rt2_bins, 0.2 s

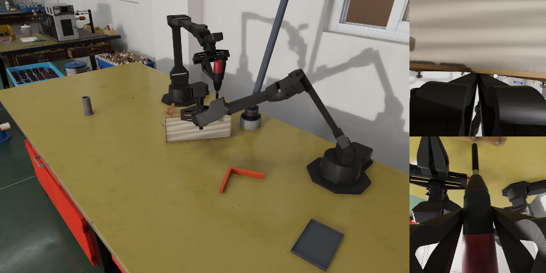R 212 -16 284, 23 71 -67, -95 31 0, 35. L 272 -65 135, -57 -76 -31, 80 -60 -1, 0. Camera 1002 781 664, -58 -64 -50, -74 67 1

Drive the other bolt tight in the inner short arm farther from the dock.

0 128 128 128 128 128 128 157 128 128 128 128 128 128 255
